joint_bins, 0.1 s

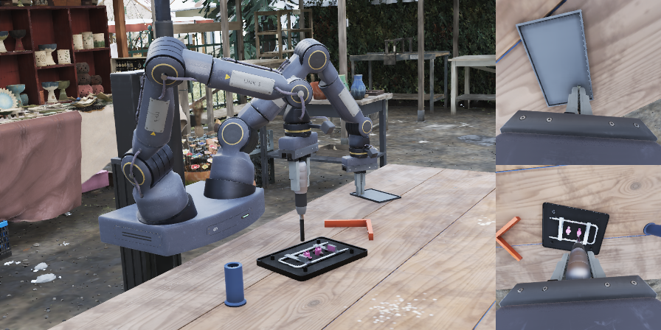R joints -2 33 30 92 -35 73 43, 464 -88 200, 0 -1 -100, 0 -100 1, 35. L joints 19 35 -46 100 22 39 71, 313 539 15, 0 0 -100, -63 -78 0, 2. Torso joints 455. Base. Camera 1277 -1398 583, -58 79 -21, 81 58 -6

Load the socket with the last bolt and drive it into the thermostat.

127 127 128 129 129 129 129 0 127 127 127 128 127 129 128 0 128 128 128 128
